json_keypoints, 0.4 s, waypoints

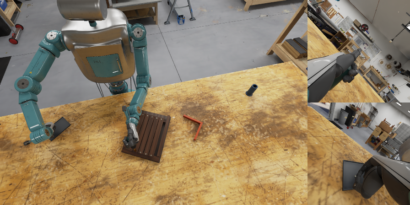R 488 -385 16, 2 -15 -99, -99 -13 0, 0, tips 18 38 106, 19 51 108, 6 44 68. L 725 82 235, 67 -74 4, -74 -67 -5, 0, tips 65 -95 80, 22 -32 66, 5 -29 64. Base. Camera 965 223 961, -54 6 -84, 14 99 -3
{"right": {"points": [485.4, -367.7, 134.5, 497.8, -384.2, 15.8, 477.9, -386.8, 15.8], "thumb": [17.7, 38.4, 106.0], "index": [19.1, 51.2, 107.9], "middle": [6.5, 43.8, 68.3]}, "left": {"points": [644.1, 171.1, 229.8, 717.2, 75.4, 234.1, 731.9, 88.9, 235.1], "thumb": [64.8, -95.4, 79.9], "index": [22.0, -32.5, 66.0], "middle": [5.3, -29.1, 64.4]}, "base": [0.0, 0.0, 0.000]}

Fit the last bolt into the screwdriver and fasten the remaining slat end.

{"right": {"points": [486.5, -367.3, 133.8, 498.6, -383.8, 15.1, 478.7, -386.3, 15.1], "thumb": [17.9, 40.4, 105.0], "index": [19.4, 49.4, 105.9], "middle": [6.4, 43.9, 68.6]}, "left": {"points": [645.1, 171.9, 227.0, 718.3, 76.5, 232.2, 733.0, 89.9, 233.0], "thumb": [64.5, -96.1, 80.1], "index": [22.3, -35.8, 62.3], "middle": [5.3, -34.3, 57.5]}}
